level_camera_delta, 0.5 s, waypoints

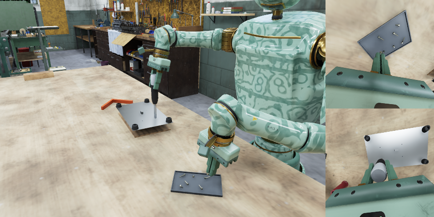R -44 294 1004, -24 96 -13, -48 0 88, 31. L 137 443 602, -9 98 19, -59 -21 78, 2. Base. Camera 1251, -1 37 93, 100 2 0

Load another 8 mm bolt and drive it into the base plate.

R500505500500500499469 L491497538540394479501 B500500500
